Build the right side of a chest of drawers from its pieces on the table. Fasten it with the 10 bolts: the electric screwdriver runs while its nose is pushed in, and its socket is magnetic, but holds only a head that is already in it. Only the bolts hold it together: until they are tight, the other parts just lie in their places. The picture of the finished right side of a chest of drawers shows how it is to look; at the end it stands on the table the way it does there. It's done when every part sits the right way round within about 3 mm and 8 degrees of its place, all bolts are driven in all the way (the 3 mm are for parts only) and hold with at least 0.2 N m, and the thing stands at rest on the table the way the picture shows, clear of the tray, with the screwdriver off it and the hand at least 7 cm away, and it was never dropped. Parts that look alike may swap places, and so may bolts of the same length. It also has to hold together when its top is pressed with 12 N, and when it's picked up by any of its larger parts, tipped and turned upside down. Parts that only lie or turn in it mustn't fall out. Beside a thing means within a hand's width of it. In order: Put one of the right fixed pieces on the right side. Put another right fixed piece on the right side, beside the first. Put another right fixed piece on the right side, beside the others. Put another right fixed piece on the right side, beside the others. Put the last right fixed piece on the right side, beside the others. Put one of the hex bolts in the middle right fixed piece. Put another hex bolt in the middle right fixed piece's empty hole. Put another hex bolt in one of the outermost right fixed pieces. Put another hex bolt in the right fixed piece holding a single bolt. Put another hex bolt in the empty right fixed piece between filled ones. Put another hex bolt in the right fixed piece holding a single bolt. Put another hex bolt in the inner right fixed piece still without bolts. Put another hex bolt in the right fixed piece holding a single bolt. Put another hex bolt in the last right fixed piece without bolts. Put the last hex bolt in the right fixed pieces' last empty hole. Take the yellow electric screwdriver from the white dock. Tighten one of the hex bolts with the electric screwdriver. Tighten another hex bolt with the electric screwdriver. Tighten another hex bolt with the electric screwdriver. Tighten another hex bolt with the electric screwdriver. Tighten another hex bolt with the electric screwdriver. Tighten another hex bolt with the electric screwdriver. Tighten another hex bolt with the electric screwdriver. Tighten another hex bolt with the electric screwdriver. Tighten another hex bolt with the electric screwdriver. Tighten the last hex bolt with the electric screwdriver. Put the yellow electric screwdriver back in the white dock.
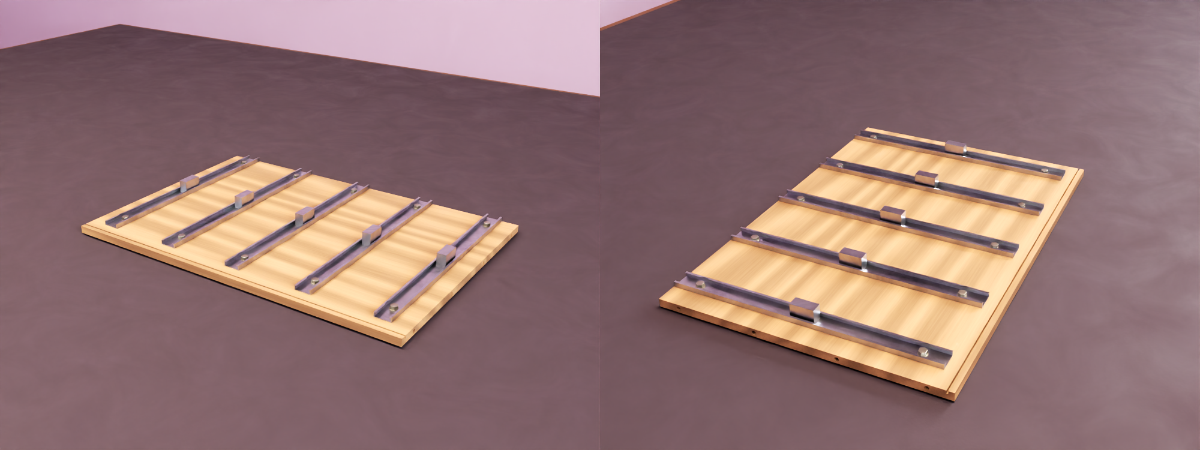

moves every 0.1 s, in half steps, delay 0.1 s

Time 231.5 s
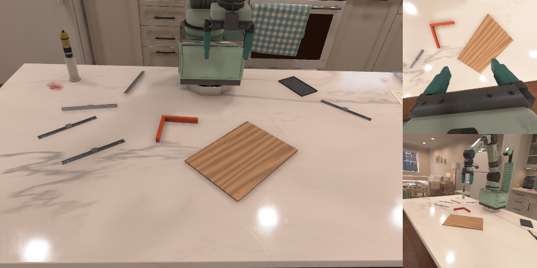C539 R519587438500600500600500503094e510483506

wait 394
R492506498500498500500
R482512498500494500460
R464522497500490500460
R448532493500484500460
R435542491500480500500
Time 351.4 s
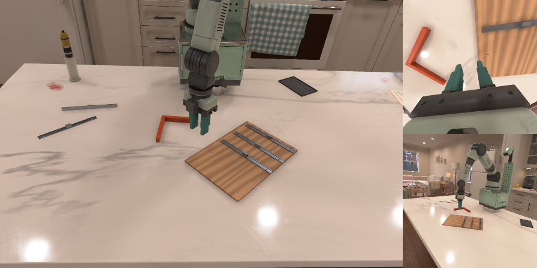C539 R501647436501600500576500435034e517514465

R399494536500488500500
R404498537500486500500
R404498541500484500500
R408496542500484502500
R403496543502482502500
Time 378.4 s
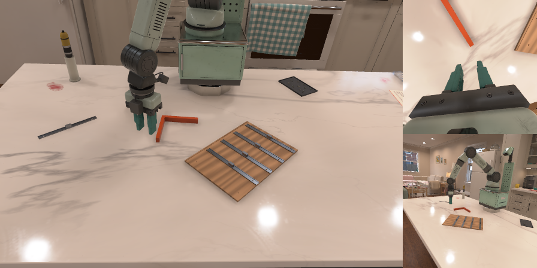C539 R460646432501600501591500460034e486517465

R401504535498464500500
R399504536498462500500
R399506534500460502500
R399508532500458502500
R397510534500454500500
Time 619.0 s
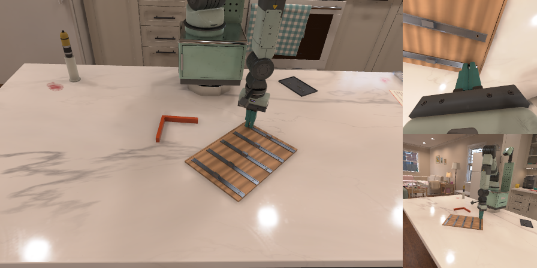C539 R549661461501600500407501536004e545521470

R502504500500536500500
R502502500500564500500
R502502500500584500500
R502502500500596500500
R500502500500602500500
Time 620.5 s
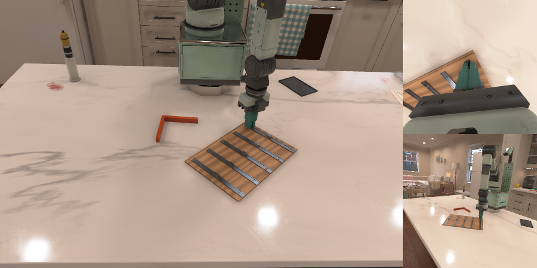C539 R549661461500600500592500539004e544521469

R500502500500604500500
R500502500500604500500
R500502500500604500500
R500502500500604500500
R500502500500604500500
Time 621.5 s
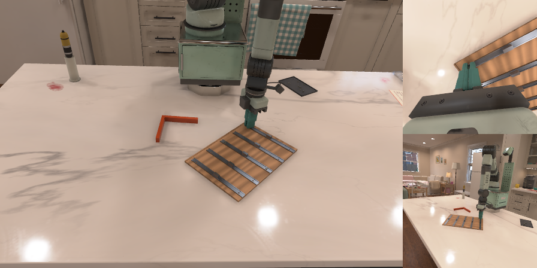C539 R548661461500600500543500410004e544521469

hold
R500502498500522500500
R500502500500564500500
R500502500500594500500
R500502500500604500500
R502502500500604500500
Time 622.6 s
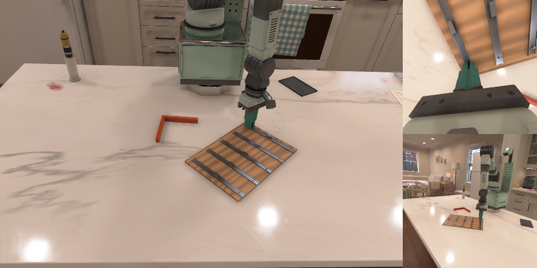C539 R548661461500600500414500450004e541521467

R500502500500580500500
R500502500500540500500
hold
R500502498500500500500
hold
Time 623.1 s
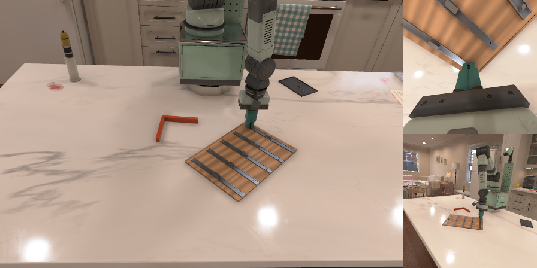C539 R549661461500600500400500494004e533522464

hold
hold
R500502500500516500500
R500502500500558500500
R500502498500594500500
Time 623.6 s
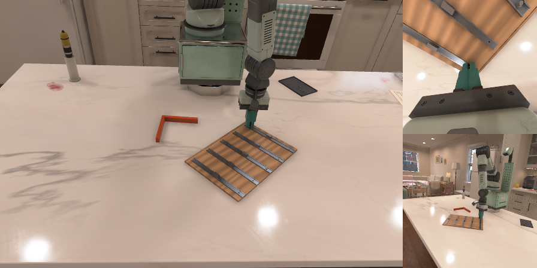C539 R549661461500600500400500505004e533522464

R500502498500606500500e476508487
R498502498500592500500
R498502498500550500500
hold
hold
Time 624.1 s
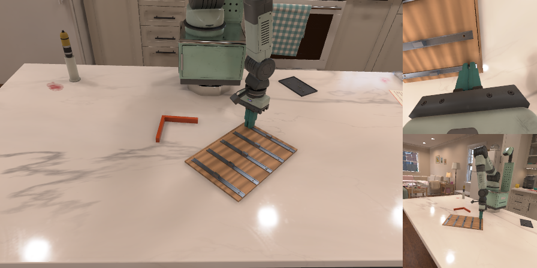C539 R549661461501600500428500569004e528523461

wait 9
R498500498
R498498498
hold
R500496498
hold
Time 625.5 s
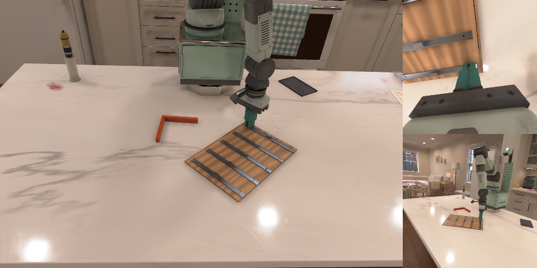C539 R548661461500600500428500569004e528523461

hold
hold
hold
hold
hold
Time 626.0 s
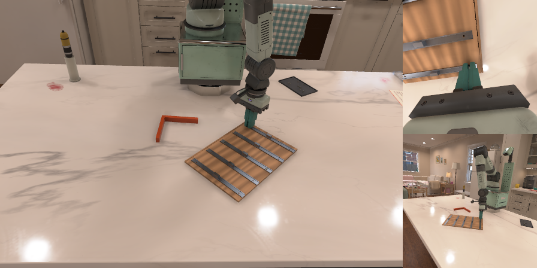C539 R549661461500600500427500569004e528523462

hold
hold
hold
hold
hold
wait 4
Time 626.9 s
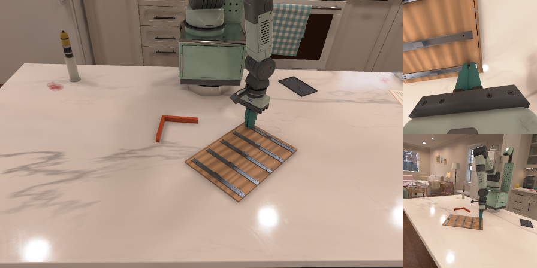C539 R549661461500600500427500569004e528523462

hold
R500496498
hold
hold
hold
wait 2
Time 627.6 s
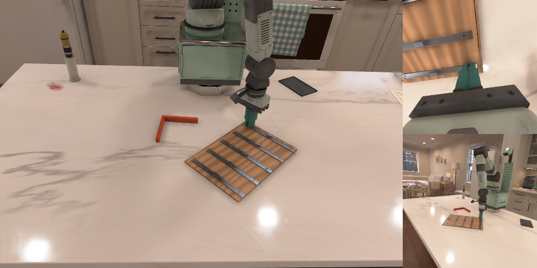C539 R549660461500600500427500569004e528522462

hold
hold
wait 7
R500498500500500500508
hold
R500500500
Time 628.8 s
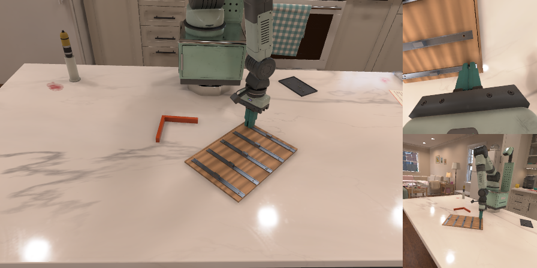C539 R549660461500600500427500569005e528522462

hold
R500502500
R500502500
R500502500500500500515
R500500500500500500507
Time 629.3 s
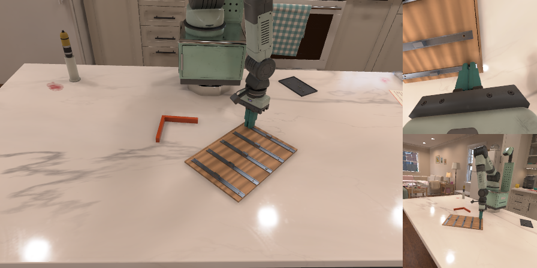C539 R549661461500600500427500569005e528523461

R500500500
R500500500500500500497
R500500500500500500497
hold
hold
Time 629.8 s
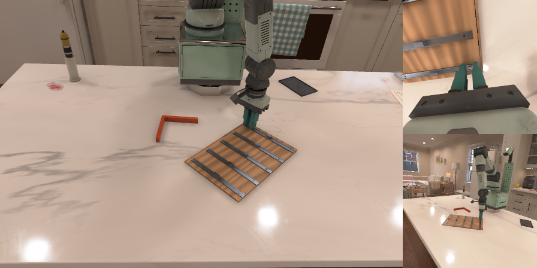C539 R549661461500600500427500569017e528523461

R500500500500500500497
hold
hold
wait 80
R500496500
R502490502500498500500
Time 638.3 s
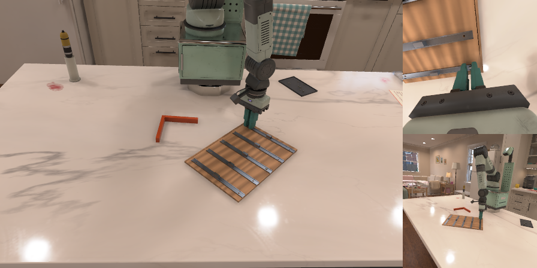C539 R549661461500600500427500569011e528523461

R507482504498490500500
R514474503498480498500
R526470503499464496500
R536470503497450493500
R543476507496440491500
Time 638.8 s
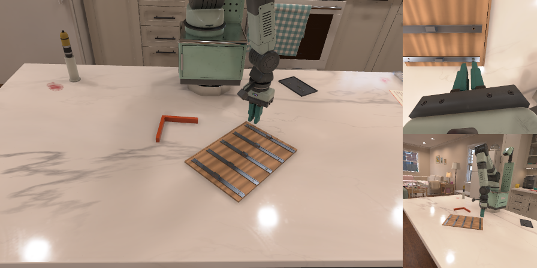C539 R553654462503600499415503552011e528518464

R547482510494434491500
R552486513492428490500
R554488515490428490500
R552492515488430491500
R552492515488428491500
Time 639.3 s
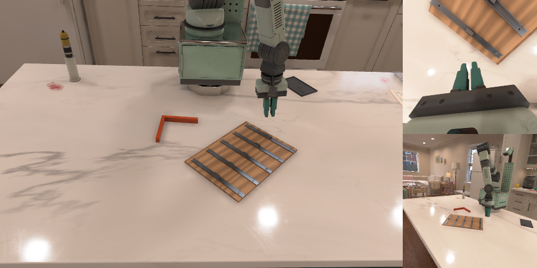C539 R567650465513599496401512489011e530515467

R550494516486430491500
R551496519484430490500
R550498523483430492500
R548498526481432494500
R547498528479430494500
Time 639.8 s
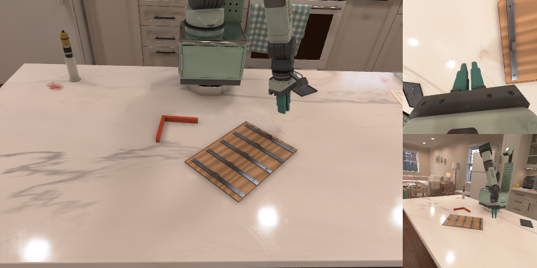C539 R580649470523597494430512429011e535517468

R546496532479430494500
R542496533477432493500
R540496535477432493500
R541498539475432495500
R541498539473432494500
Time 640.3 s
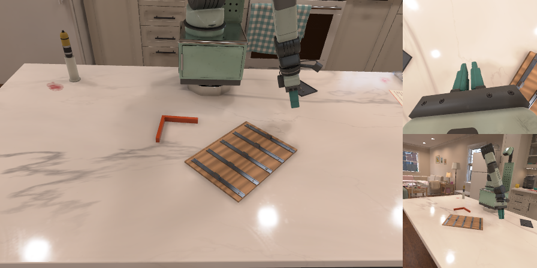C539 R591648478532594492483497402011e540519468

R539498541471434494500
R536500544470434496500
R535502550468434497500
R532502552466436497500
R528502551466436497500
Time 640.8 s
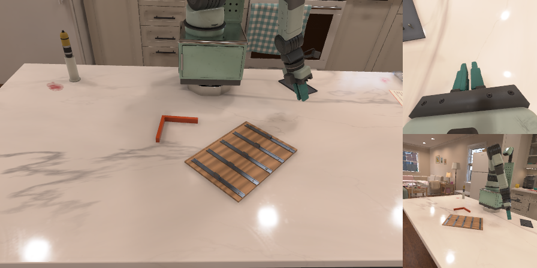C539 R603648491543590489548467419011e552520474

R526502554466436497500
R521498557464438497500
R518496559462440496500
R514500560460438498500
R511502557459440500500
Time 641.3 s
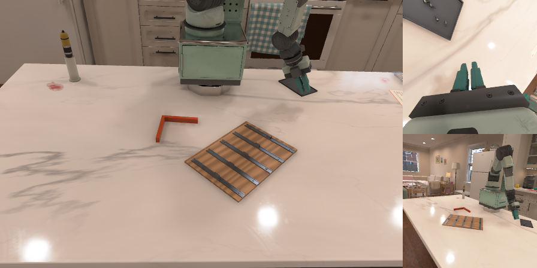C539 R609648506552584487580446475011e566521487

R507502557459442500500
R506502558457442499500
R504504560455444499500
R501506566453444499500e549516608
R495508562453446499500
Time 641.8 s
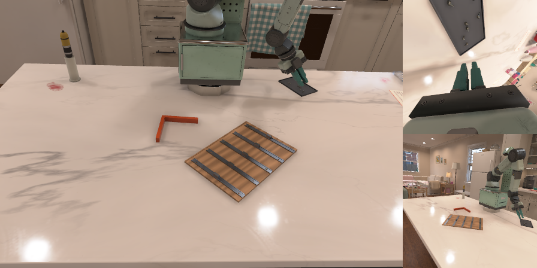C539 R611649522561578485576450542011e581523509

R491510563451444500500
R487514561451446502500
R486518558451450500500
R483520554455454501500
R484518546461462500500
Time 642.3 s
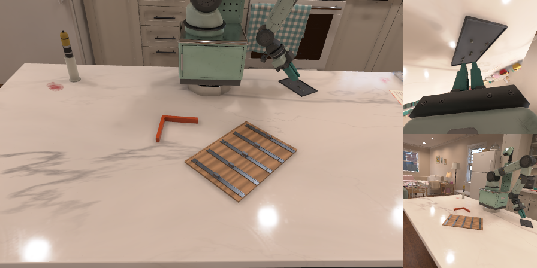C539 R608652539568571483541481589011e590531539

R489512534471474500500
R491508523482484500500
R495506513
R499502506498498500500
hold
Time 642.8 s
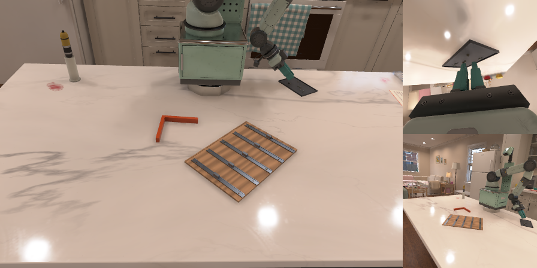C539 R606655546571568482525500597011e591538556

hold
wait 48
R500504500
R500506500
R502510498500498500500
R502514498
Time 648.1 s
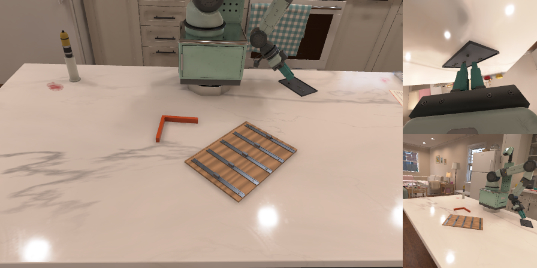C539 R606656546571568482525500597011e591539556

R502516498500498500500
R502516500e504516509
R502512500
R502508502
R502506500
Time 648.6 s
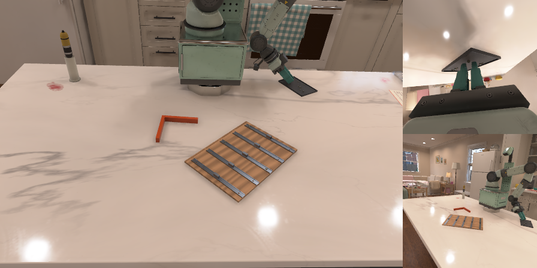C539 R606659546572568483523500597011e592543557

hold
R500502500
hold
hold
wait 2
R500500500500500500497
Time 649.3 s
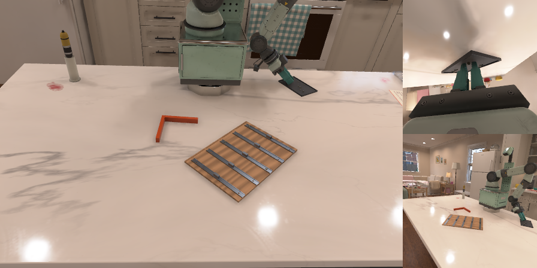C539 R606660546571568483523500597011e592544557

hold
hold
R500500500500500500497
hold
hold
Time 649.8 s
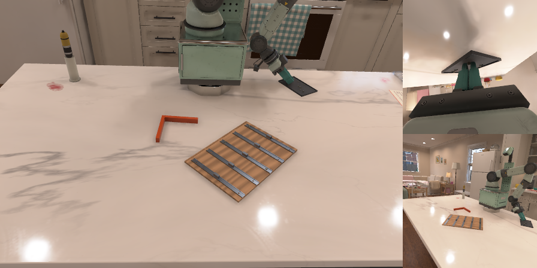C539 R606660546571568483523500597006e592544557

hold
R500500500500500500505
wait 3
R500500500500500500497
hold
hold
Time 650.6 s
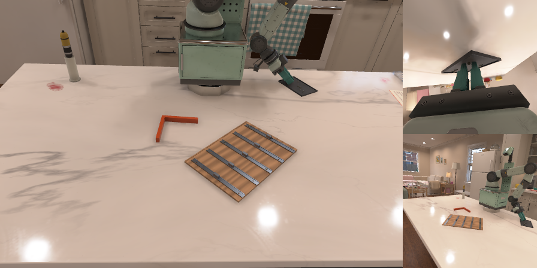C539 R606660546571568483523500597008e592544557

hold
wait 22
Re505500475
Re513506437
R500500498e515512415
R500500498500498500500e513518407
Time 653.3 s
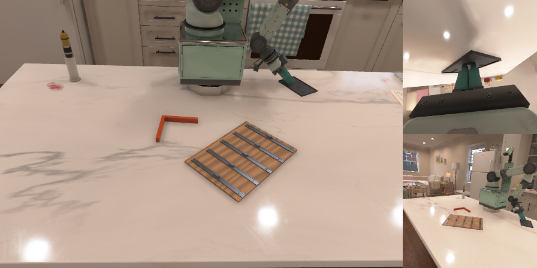C539 R606660546571568483523500597007e594544551

Re509522406
Re505528405
R500500500500500500500e499534404
Re494538409
Re490544410
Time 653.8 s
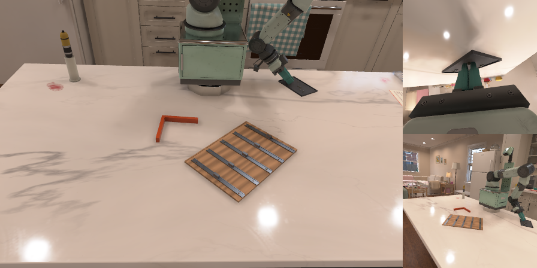C539 R606660546571568483523500597007e595551525

Re486550411
Re481554414
Re474558417
Re469562422
Re470554437
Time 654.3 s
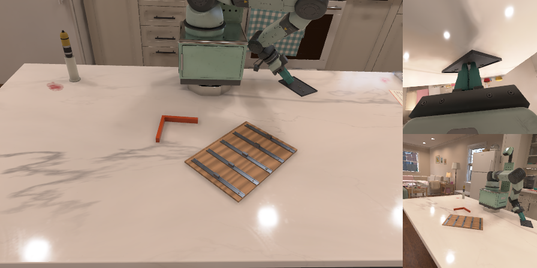C539 R606660545571568483523500597007e591564502

R500496502499498504500
R501492504496496511500
R505490505492492521500
R511490508487488532500
R516492511485482544500
